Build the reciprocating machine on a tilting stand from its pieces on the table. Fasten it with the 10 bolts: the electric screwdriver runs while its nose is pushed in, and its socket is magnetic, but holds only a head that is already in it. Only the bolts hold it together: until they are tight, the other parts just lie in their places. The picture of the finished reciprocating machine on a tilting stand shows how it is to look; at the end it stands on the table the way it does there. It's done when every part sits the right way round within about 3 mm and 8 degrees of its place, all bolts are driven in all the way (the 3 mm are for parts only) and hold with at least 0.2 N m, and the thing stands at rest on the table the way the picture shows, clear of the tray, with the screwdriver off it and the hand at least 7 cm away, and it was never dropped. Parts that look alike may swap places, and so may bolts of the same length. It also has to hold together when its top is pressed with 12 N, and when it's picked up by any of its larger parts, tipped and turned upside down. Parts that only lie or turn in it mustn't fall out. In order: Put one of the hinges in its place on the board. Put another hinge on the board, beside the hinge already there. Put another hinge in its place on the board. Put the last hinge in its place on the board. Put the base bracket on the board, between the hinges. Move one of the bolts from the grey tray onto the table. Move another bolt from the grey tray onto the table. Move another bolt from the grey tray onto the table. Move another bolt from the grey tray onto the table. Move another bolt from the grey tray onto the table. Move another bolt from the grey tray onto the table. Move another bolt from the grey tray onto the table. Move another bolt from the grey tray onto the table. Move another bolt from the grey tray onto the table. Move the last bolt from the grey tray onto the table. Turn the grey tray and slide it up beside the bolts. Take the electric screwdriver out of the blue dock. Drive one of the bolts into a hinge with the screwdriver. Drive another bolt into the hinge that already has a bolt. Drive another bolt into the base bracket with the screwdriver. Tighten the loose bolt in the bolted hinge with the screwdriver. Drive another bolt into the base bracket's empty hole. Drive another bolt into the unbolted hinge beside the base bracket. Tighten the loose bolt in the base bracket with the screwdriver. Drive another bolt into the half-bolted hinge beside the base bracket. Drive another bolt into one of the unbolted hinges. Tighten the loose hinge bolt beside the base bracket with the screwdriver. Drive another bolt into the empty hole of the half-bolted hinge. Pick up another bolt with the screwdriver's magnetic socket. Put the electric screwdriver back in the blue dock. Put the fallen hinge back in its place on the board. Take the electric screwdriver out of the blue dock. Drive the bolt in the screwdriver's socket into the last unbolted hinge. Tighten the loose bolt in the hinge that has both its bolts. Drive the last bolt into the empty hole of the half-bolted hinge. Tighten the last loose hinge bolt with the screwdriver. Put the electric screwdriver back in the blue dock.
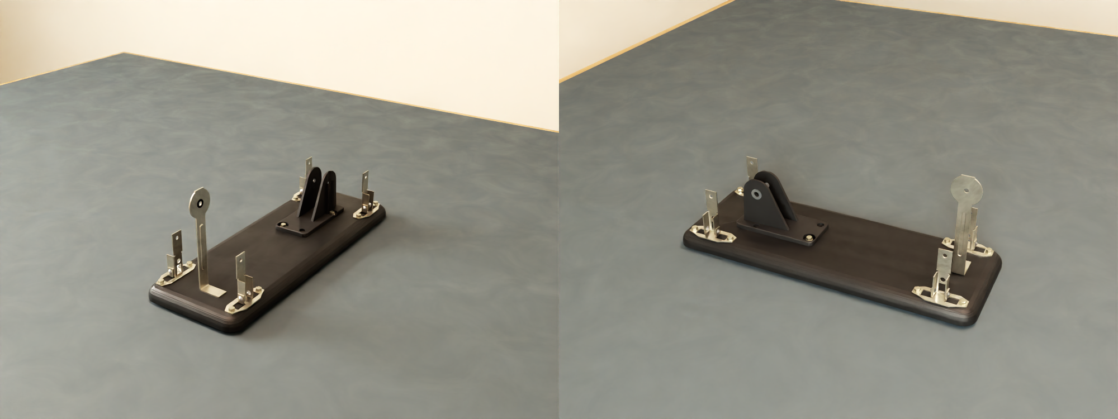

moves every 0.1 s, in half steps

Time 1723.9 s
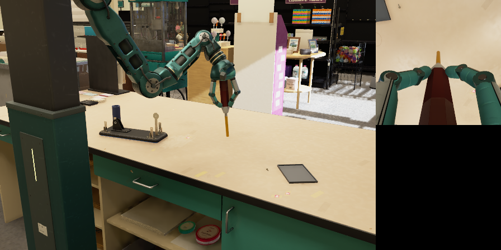C517 R537581593511599503419507559025t500478652i518511652m483510652e465558576

R572518428499528496500t498521489i471497486m531478474
R572524428501528496500t498521489i471497486m531478475
R572526428502528494500t498521489i471497486m531478475
R572528428502528494500t498521489i471497486m531478474
R569528431501526496500t498521489i471497486m531478474
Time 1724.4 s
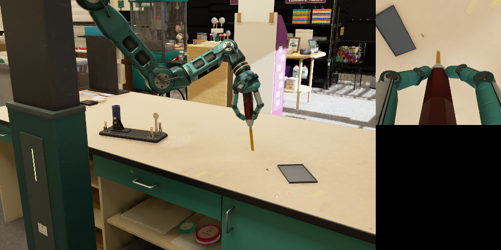C517 R557588573514599501437508578025t500478652i518511652m483510652e476553570

R565524436501524496500t498521489i471497486m531478474
R546524453501518496500t498521489i471497486m531478474
R526526473499510497500t498521489i471497486m531478474
R510520491499504497500t498521489i471497486m531478474
Rt498521489i471497486m531478474
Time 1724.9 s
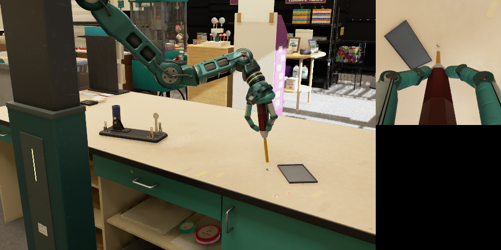C517 R566595564515599500447508584025t500479652i518511652m483510652e483548566

Rt498521489i471497486m531478474
Rt498521489i471497486m531478474
R500498500t498521489i471497486m531478474
Rt498521489i471497486m531478474
Rt498521489i471497486m531478474
Rt498521489i471497486m531478474
Rt498521489i471497486m531478474
Rt498521489i471497486m531478474
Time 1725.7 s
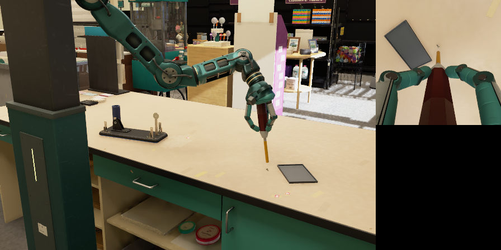C517 R566595564516599500447508584025t500479652i518511652m483510652e483548566

Rt498521489i471497486m531478474
Rt498521489i471497486m531478474
Rt498521489i471497486m531478474
Rt498521489i471497486m531478474
Rt498521489i471497486m531478474
Rt498521489i471497486m531478474
Rt498521489i471497486m531478474
Rt498521489i471497486m531478474
Rt498521489i471497486m531478474
Rt498521489i471497486m531478474
Rt498521489i471497486m531478474
Rt498521489i471497486m531478474
Rt498521489i471497486m531478474
Rt498521489i471497486m531478474
Rt498521489i471497486m531478474
Rt498521489i471497486m531478474
Rt498521489i471497486m531478474
Rt498521489i472497486m531478474
Rt498521489i472497486m531478474
Rt498521489i471497486m531478474
Rt498521489i471497486m531478474
Rt498521489i471497486m531478474
Rt498521489i472497486m531478474
Rt498521489i472497486m531478474
Rt498521489i472497486m531478474
Rt498521489i471497486m531478474
Rt498521489i471497486m531478474
Rt498521489i472497486m531478474
Rt498521489i472497486m531478474
Rt498521489i472497486m531478474
Rt498521489i472497486m531478474
R500500500t498521489i472497486m531478474
R501504498t498521489i472497486m531478474
R504508495t498521489i472497486m531478474
R506510494t498521489i472497486m531478474
